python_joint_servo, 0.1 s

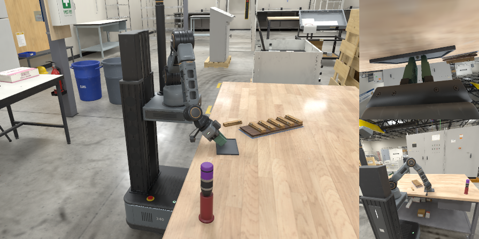R joints 64 41 114 81 43 -144, 367 -348 25, 70 10 -71, -13 99 0, 13. Torso joints 432. Base. Camera 471 -1516 616, -23 89 -38, 97 24 -3
arm.servo_j([1.123, 0.713, 1.998, 1.422, 0.746, -2.514])
arm.gripper.move(0.013)
torso.move(0.432)
base.move(0.000, 0.000, 0.000)

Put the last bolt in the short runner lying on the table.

arm.servo_j([1.123, 0.716, 1.996, 1.423, 0.746, -2.515])
arm.gripper.move(0.000)
base.move(0.000, 0.000, 0.001)
